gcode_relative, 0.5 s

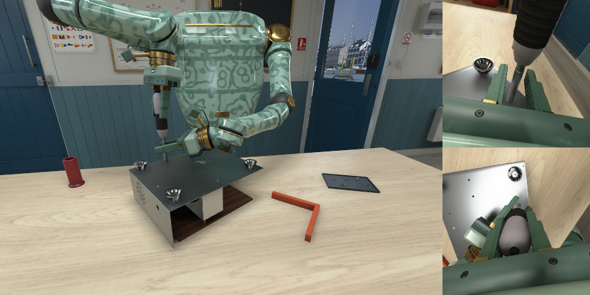R 395 -210 255, 11 -15 -98, -79 -61 0, 31. L 392 -215 152, -24 -94 -25, -97 25 0, 26. Base. Camera 980 -120 364, -93 13 -35, 14 99 -1

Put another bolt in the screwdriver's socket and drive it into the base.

T1 G91 G1 X0.0 Y0.0 Z0.0 A0.0 B0.0 C0.0 S21.3
